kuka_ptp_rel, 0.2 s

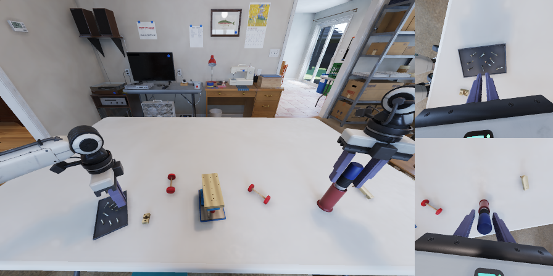R joints 125 67 -123 90 -77 90 40, 456 -439 146, -1 0 -100, -35 -94 0, 52. L joints 81 60 -83 105 85 -90 -16, 450 305 46, 0 0 -100, 87 49 0, 11. Torso joints 267. Base. Camera 159 0 497, 84 0 -54, 0 -100 0

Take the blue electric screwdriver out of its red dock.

R: PTP_REL {A1 -0.80, A2 0.05, A3 -0.21, A4 0.15, A5 -0.30, A6 -0.97, A7 0.07}
